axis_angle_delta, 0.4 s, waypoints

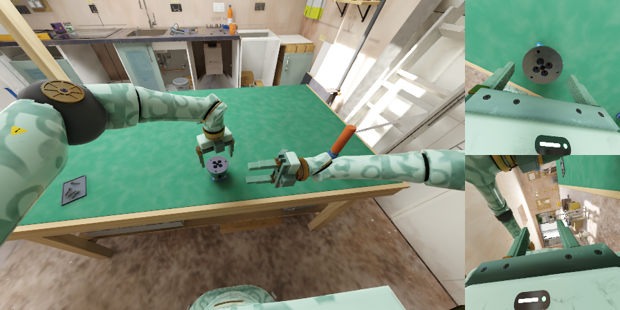R 416 -90 192, -1 100 1, -1 1 -100, 56. L 562 8 102, 0 1 -100, 36 -93 -1, 106. Base. Camera 168 -9 554, 67 -7 -74, -11 -99 0

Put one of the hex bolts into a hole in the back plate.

right position: 0.0 0.0 0.0
left position: 0.0 0.0 0.0
base: 1.5 1.9 0.0
